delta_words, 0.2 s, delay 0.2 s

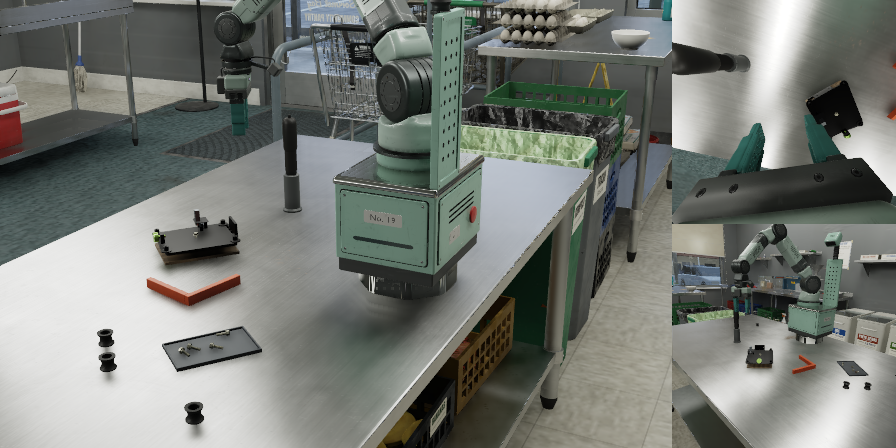R -225 474 1920, 0 100 -1, -1 -1 -100, 56. Camera 713, -1 35 94, 100 2 0

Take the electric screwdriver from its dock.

R right 47 up 28 away 55 cw 18 tipright 1
